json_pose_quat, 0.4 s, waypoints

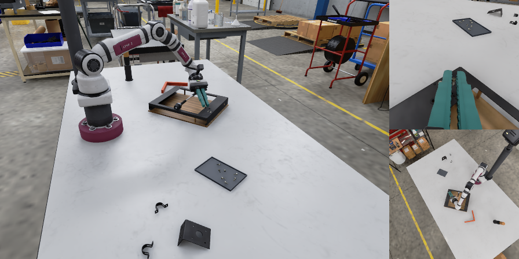R 443 -35 79, -5 -93 -37, -100 5 1, 6. Camera 53 -998 575, 29 81 -52, 94 -33 1
{"arm": {"position": [0.443, -0.035, 0.079], "rotation": [0.409, 0.575, -0.597, 0.382], "gripper": 0.006}}

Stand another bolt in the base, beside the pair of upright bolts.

{"arm": {"position": [0.444, -0.031, 0.067], "rotation": [0.407, 0.572, -0.595, 0.392], "gripper": 0.005}}
